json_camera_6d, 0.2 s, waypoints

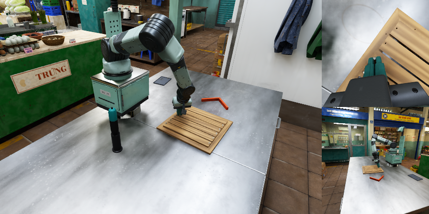R 108 30 1099, -6 58 81, 99 -10 14, 6. Camera 649, 2 -85 -53
{"arm": {"position": [0.108, 0.030, 1.099], "rotation": [-0.160, -0.807, 0.568, 0.985, -0.098, 0.139], "gripper": 0.006}}

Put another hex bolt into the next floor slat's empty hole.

{"arm": {"position": [0.108, 0.030, 1.099], "rotation": [-0.161, -0.807, 0.568, 0.985, -0.099, 0.138], "gripper": 0.021}}
